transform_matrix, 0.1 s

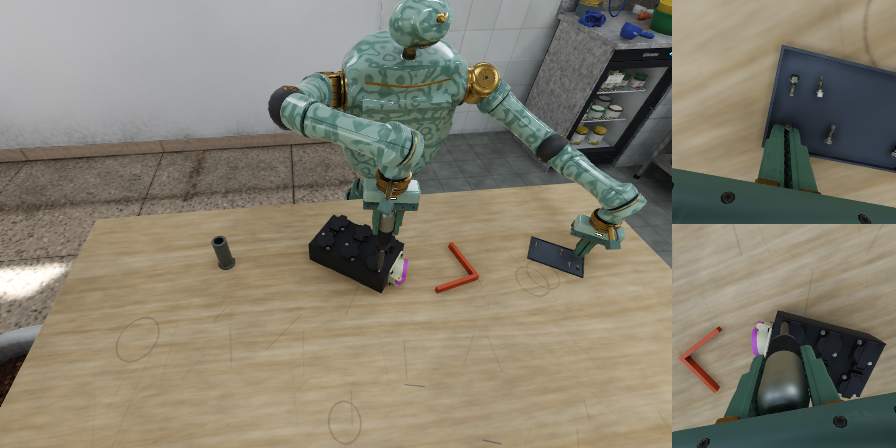R 608 -153 239, 4 0 -100, -16 -99 0, 34. L 566 461 15, 0 0 -100, -58 -82 0, 3. Base. Camera 1116 -328 797, -69 8 -72, 12 99 1
right matrix: 0.987 -0.157 0.042 0.608 -0.157 -0.988 -0.002 -0.153 0.042 -0.004 -0.999 0.239; gripper: 0.034
left matrix: 0.816 -0.578 0.001 0.566 -0.578 -0.816 0.000 0.461 0.001 0.000 -1.000 0.015; gripper: 0.003
base: 0.000 0.000 0.000

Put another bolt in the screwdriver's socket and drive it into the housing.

right matrix: 0.987 -0.157 0.040 0.609 -0.157 -0.988 -0.004 -0.153 0.040 -0.002 -0.999 0.233; gripper: 0.024
left matrix: 0.817 -0.576 0.000 0.566 -0.576 -0.817 -0.001 0.461 0.000 0.001 -1.000 0.013; gripper: 0.004
